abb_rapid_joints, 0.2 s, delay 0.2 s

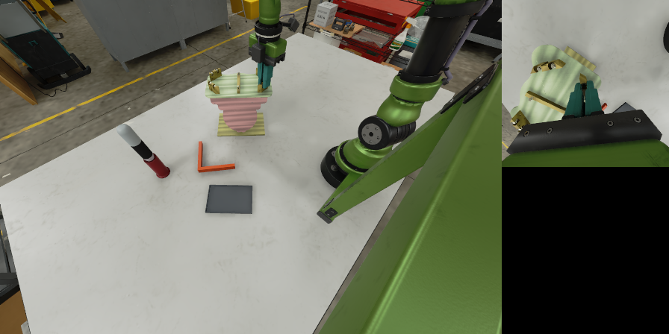R joints 24 9 36 105 -28 80 -100, 361 58 968, 0 0 -100, -100 -3 0, 9. Camera 28 452 1291, 36 -36 -86, -71 -71 0
MoveAbsJ [23.7,9.1,36.3,105.1,-28.4,79.9,-100.1], vmax, fine, tool0;
g_MoveTo 8.9;

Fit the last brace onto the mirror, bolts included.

MoveAbsJ [23.5,8.9,36.3,105.4,-28.3,79.6,-99.7], vmax, fine, tool0;
g_MoveTo 6.1;
